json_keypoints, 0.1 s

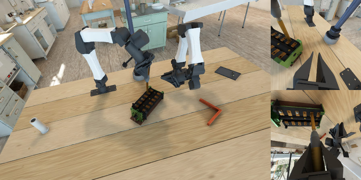R 261 -3 217, 34 51 -79, -83 56 0, 30. L 193 122 115, -42 -77 -47, -86 50 -6, 16. Camera 820 -148 682, -70 9 -70, 23 97 -11
{"right": {"points": [220.5, -64.0, 311.7, 281.8, -17.1, 216.6, 240.6, 10.5, 216.6]}, "left": {"points": [243.6, 214.9, 171.9, 177.6, 131.2, 113.8, 209.0, 112.9, 115.9]}}

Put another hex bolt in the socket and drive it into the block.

{"right": {"points": [220.5, -64.0, 310.4, 279.9, -15.8, 215.2, 242.6, 9.3, 215.2]}, "left": {"points": [243.6, 214.9, 171.8, 177.5, 131.2, 113.8, 209.0, 112.9, 115.9]}}
